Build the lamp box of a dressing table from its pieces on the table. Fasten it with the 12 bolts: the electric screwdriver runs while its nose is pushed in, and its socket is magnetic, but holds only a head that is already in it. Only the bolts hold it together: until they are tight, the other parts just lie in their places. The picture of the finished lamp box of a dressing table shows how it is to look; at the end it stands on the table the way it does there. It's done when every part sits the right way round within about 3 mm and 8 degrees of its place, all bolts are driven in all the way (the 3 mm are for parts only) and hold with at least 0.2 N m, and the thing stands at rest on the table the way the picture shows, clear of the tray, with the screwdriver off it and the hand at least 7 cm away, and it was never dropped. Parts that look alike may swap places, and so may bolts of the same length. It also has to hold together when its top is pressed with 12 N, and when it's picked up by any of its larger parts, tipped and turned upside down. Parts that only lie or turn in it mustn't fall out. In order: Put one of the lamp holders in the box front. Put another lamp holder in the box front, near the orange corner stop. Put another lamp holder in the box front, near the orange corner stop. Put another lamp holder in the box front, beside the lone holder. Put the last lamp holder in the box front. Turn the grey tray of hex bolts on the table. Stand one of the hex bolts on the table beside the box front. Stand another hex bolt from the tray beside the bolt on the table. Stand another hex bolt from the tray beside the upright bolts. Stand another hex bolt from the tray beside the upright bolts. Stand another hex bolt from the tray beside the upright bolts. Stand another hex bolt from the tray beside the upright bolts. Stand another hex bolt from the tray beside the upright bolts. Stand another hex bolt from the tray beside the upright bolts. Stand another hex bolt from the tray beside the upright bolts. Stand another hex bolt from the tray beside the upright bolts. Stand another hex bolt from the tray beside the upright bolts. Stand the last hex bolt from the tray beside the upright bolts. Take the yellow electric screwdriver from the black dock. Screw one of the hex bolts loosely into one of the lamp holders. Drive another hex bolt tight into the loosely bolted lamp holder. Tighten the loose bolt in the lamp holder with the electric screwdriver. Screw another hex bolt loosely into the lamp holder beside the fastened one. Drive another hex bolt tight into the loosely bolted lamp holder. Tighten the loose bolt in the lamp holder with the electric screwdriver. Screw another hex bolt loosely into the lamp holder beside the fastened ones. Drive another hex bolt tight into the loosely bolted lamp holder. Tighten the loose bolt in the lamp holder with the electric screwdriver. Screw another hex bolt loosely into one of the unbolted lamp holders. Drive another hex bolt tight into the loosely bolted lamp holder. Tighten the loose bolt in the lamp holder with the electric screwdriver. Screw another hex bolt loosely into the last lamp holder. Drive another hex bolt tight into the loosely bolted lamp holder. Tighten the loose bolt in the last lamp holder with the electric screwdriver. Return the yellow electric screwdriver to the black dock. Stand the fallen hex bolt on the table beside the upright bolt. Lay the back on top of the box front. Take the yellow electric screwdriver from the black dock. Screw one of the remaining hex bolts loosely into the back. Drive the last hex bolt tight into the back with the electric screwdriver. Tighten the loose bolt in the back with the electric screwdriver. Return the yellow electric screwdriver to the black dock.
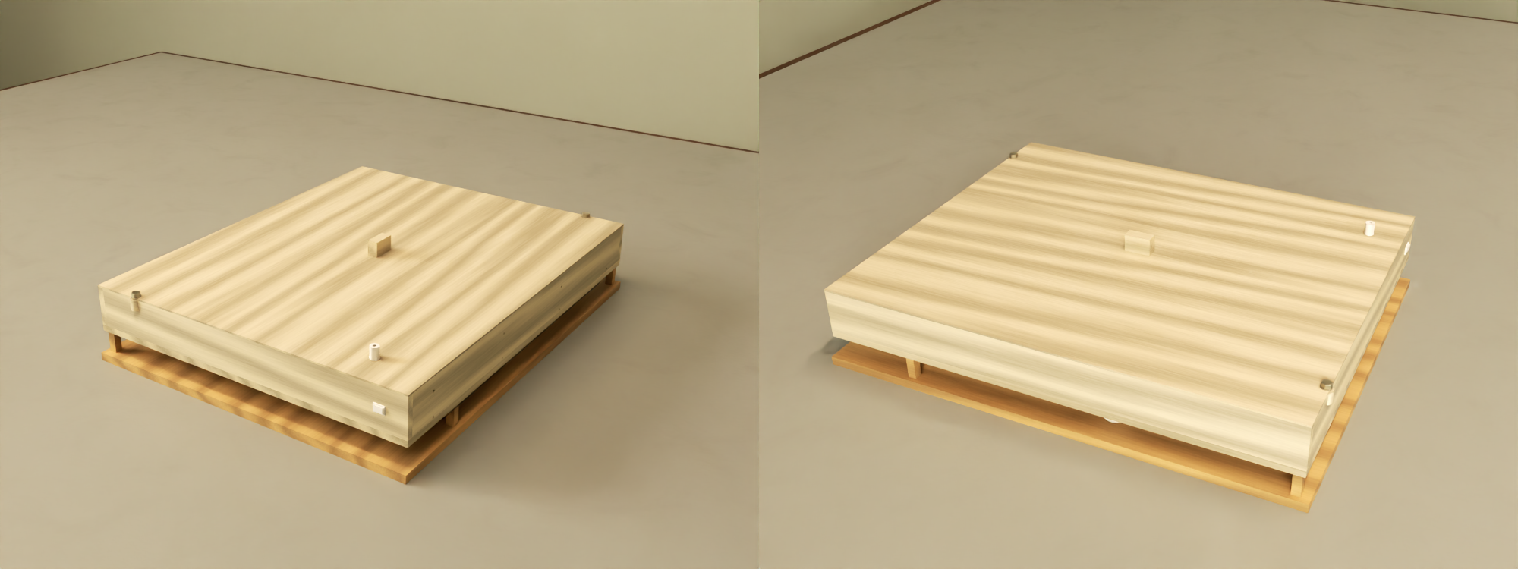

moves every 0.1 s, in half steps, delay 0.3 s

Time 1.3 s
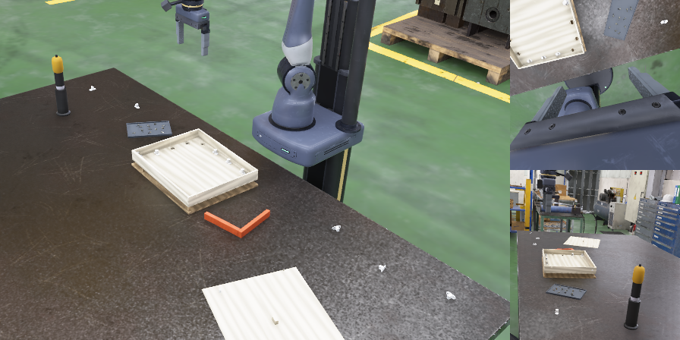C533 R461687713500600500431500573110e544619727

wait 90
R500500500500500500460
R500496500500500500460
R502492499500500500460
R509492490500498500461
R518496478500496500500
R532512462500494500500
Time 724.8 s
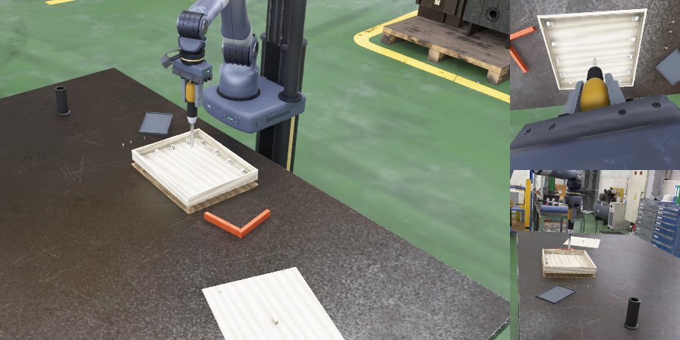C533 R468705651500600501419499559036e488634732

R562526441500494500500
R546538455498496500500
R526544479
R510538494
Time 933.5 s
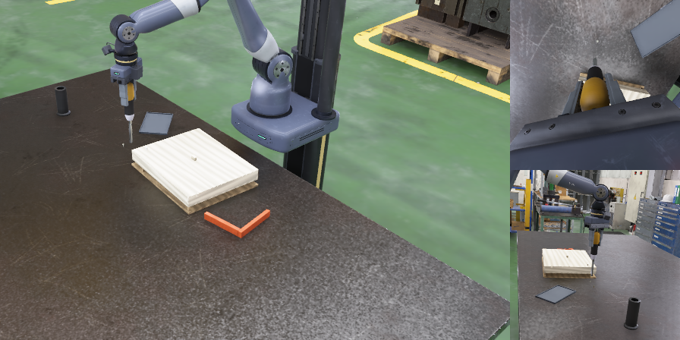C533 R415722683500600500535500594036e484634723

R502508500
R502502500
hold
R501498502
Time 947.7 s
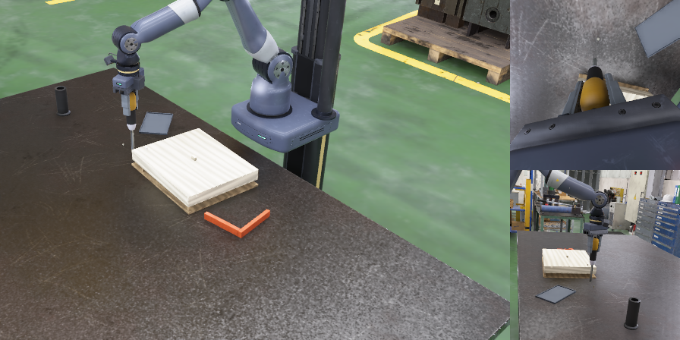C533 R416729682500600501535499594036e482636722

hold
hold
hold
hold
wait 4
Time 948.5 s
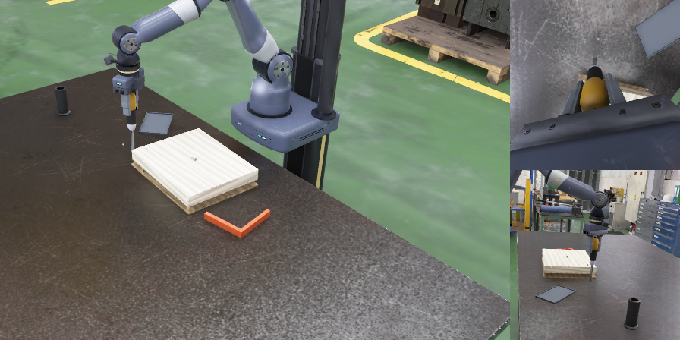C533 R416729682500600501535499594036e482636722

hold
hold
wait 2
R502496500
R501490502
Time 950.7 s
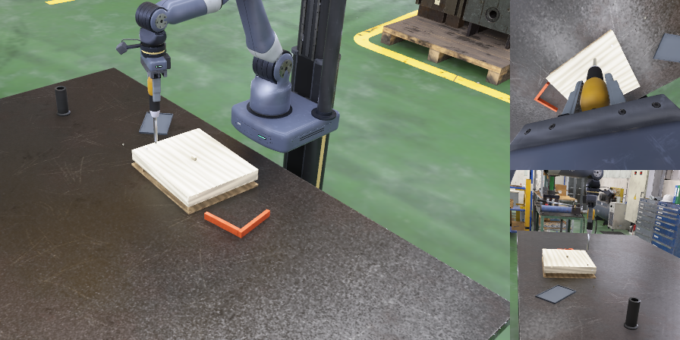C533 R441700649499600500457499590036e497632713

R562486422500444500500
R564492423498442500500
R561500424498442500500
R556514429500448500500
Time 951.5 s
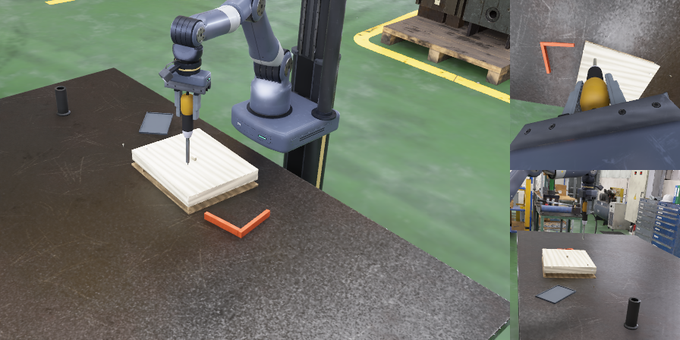C533 R468697615499600500403499526036e502643692

R504526501
R501520504
R499510504
hold
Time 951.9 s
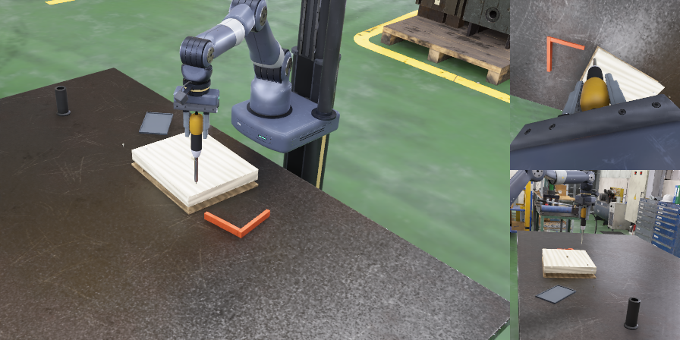C533 R473707608500600500400500509036e504647687

hold
R499496504
hold
hold
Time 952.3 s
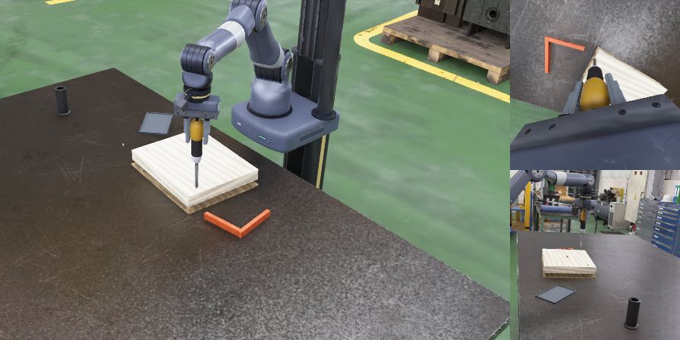C533 R473711608500600500400500509036e504647687

hold
hold
hold
hold
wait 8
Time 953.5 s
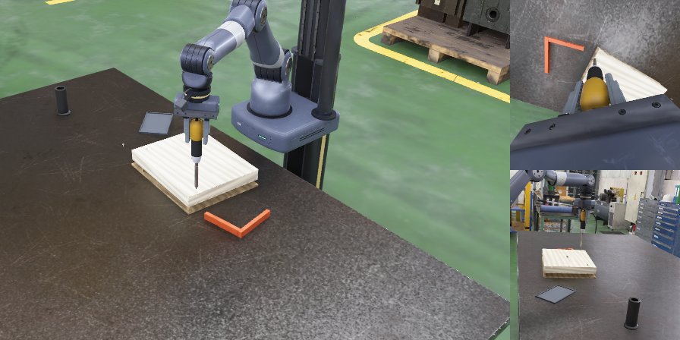C533 R473711608500600500400500509036e504647687

R501498504
R502500507
R504502509
R504504509
R502506509
R501504506
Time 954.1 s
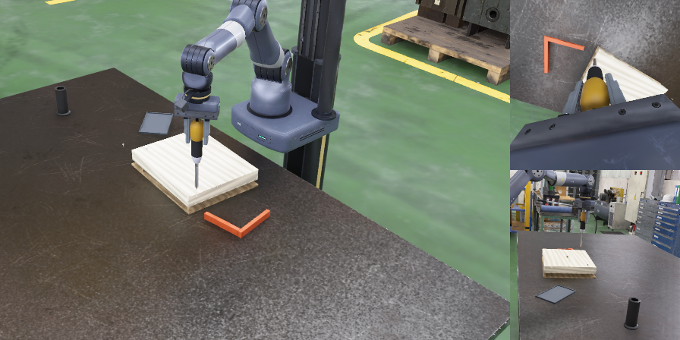C533 R473711608500600500400500509036e504647687

R501502504
R500502502
R500502502
hold
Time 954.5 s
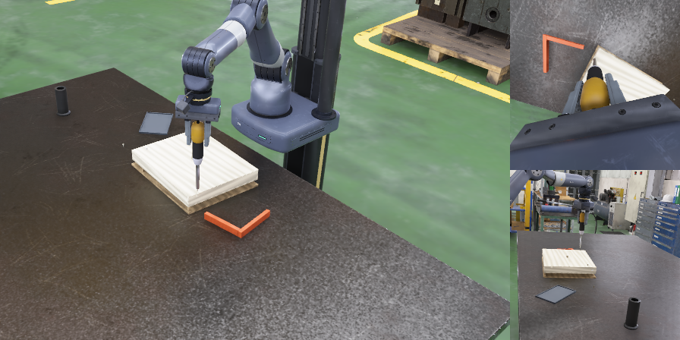C533 R474713609500600500400500509036e504646688

hold
hold
hold
hold
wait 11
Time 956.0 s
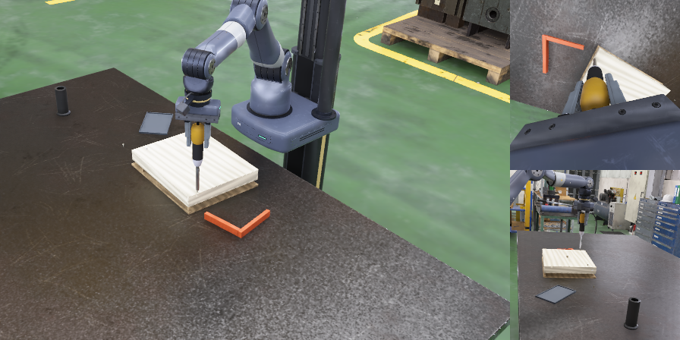C533 R474714609500600500400500509036e504646688

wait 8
R501498504
R501502504
R501506504
hold
hold
R500494502
hold
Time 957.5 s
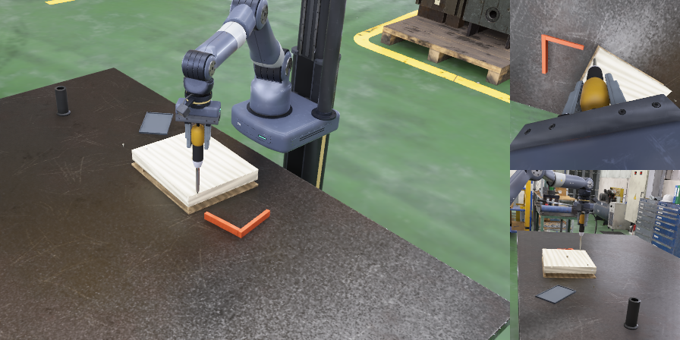C533 R474716609500600500400500509036e504646688

hold
hold
hold
hold
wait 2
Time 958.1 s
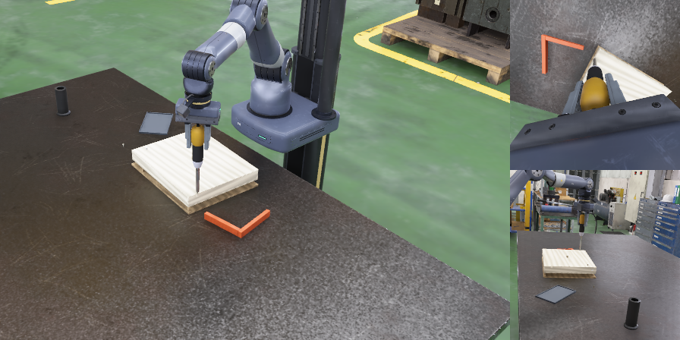C533 R474715609500600500400500509036e504646688

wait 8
R499500504
R498504501
hold
R500502502
hold
hold
R500504502
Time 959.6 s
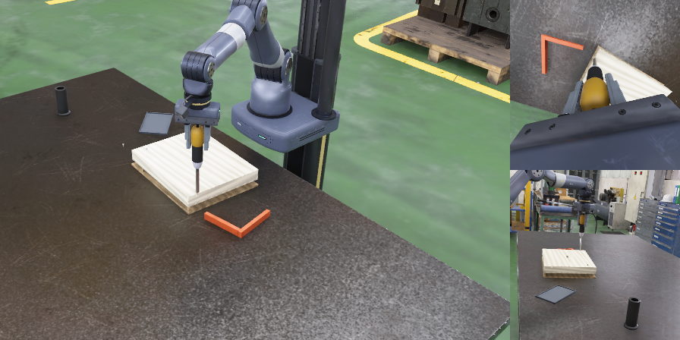C533 R474716609500600500400500509036e504647688

R500508502
R500508502
hold
hold
hold
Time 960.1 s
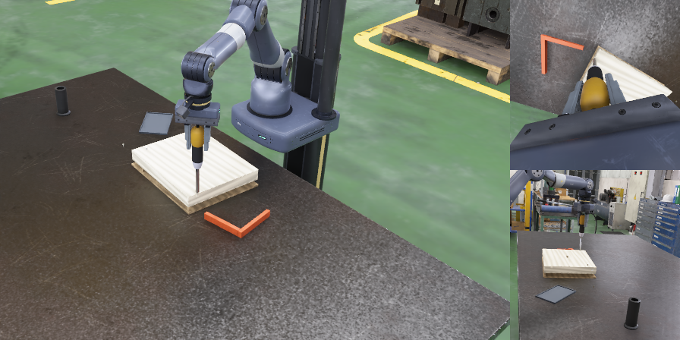C533 R474716609500600500400500509036e504647688

hold
hold
R500502502
R500498502
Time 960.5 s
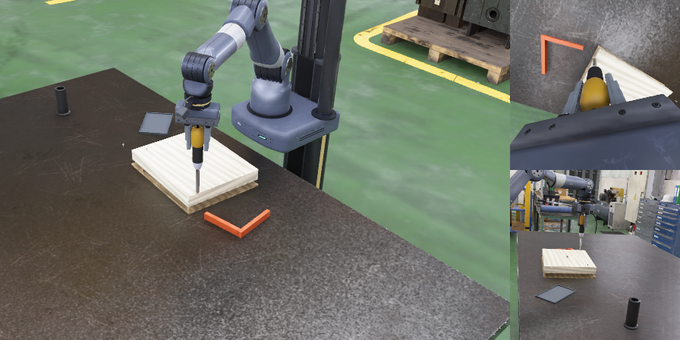C533 R474716609500600500400500509036e504647688

hold
R501500502498500500500
hold
hold
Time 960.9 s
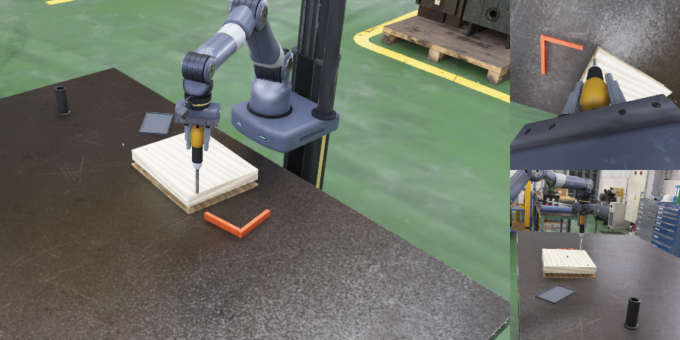C533 R474716609500600500400500509036e504647688

hold
hold
hold
hold
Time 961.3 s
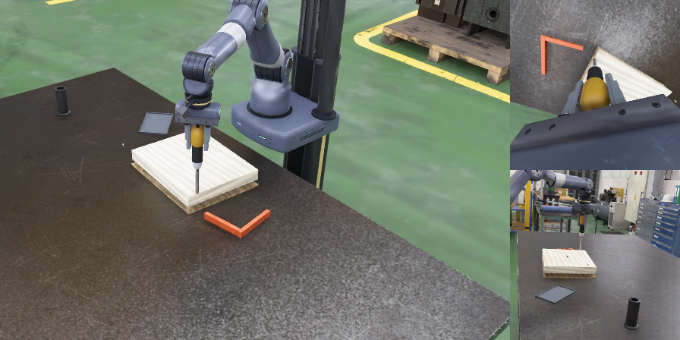C533 R474716609499600499400499509036e504646688

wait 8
R500502502
R500506502
R500510502
hold
hold
hold
R500504502
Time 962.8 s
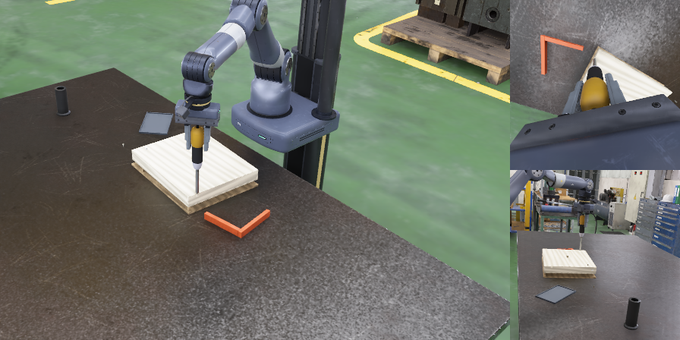C533 R474717609499600499400500509036e504647688

R500500502
R500498502
hold
hold
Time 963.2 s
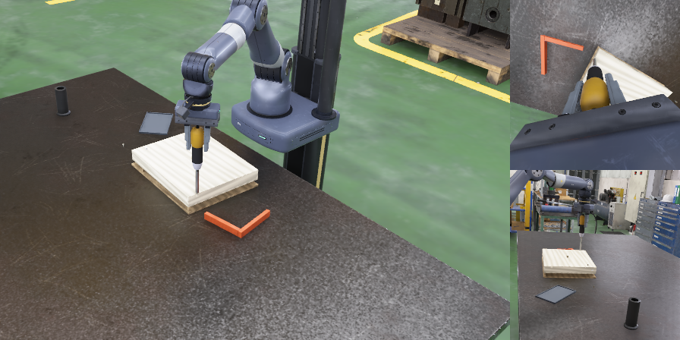C533 R473717609500600499400500509036e504647688

hold
hold
hold
hold
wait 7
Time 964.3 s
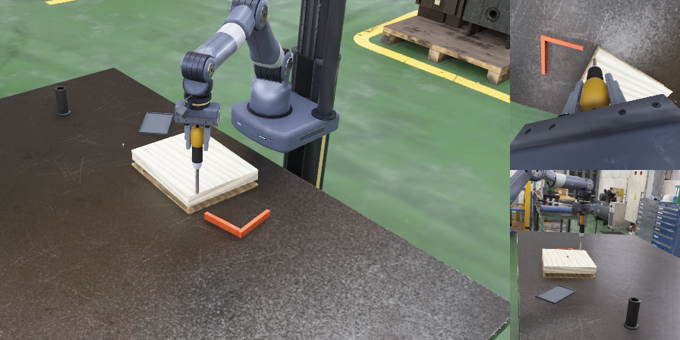C533 R473716609500600500400500509036e504647688

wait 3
R501504502
R501508502
R500508502
R500506502
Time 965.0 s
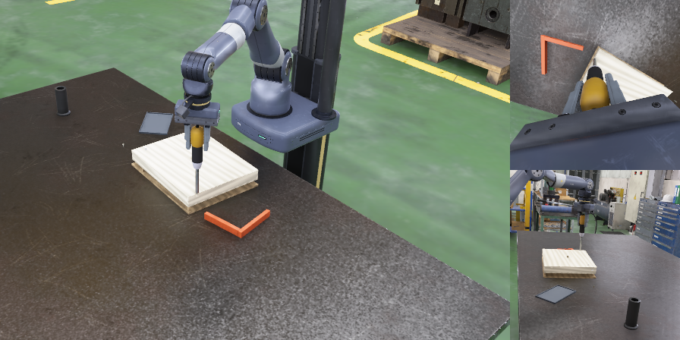C533 R473716609500600500400500509036e504647688

hold
hold
R500500502
R500496502
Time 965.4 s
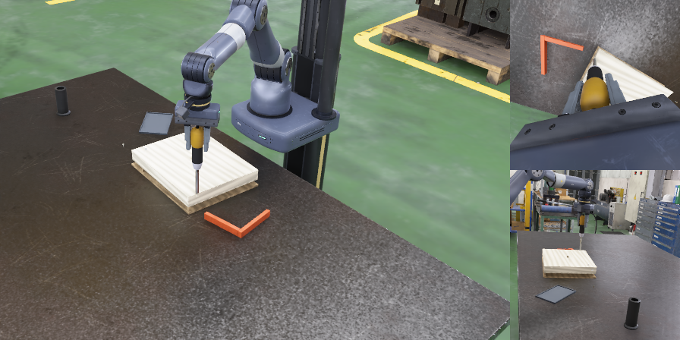C533 R473717609500600499400500509036e504647688

hold
hold
hold
hold
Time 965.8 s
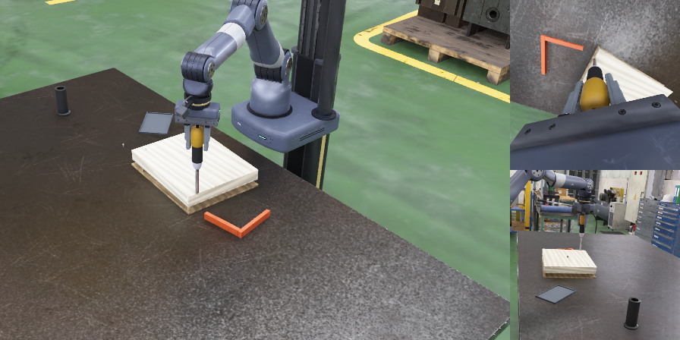C533 R473716609500600500400500509036e504647688

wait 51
R501498502
R501494502
R500482502
R495470505
R474464512
R450468521
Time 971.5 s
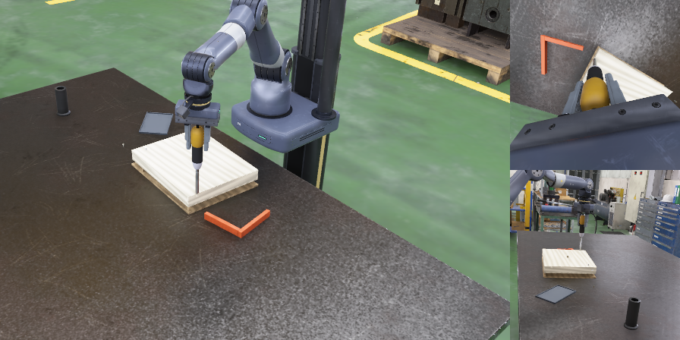C533 R474716609500600500400500509036e504647688

R427478530
R413488537
R407496545
R407500552
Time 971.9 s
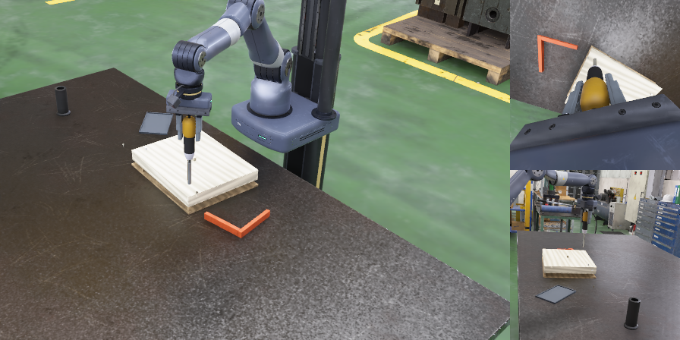C533 R466710612500600499400500509036e501646689

R410504557
R418506560
R422506566
R427506571
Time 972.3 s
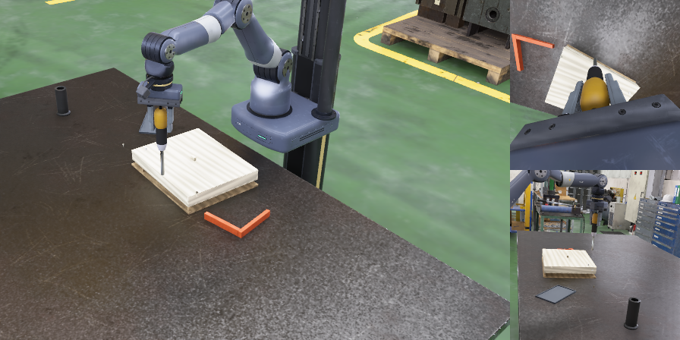C533 R446710622500600499400500509036e493647693

R429506580
R435506581
R442508587
R445508590
